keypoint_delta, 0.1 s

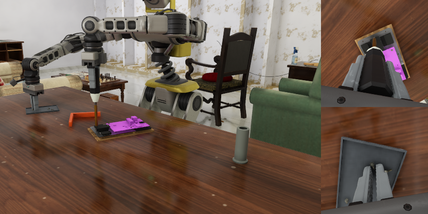R -601 419 1401, 0 100 0, -77 0 63, 8. L -240 233 1096, 0 100 0, 15 0 99, 34. Base. Camera 1194, 0 28 96, 100 -2 0

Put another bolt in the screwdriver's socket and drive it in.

R500500500494500505506500495 L500499500495500468504499533 B500500500
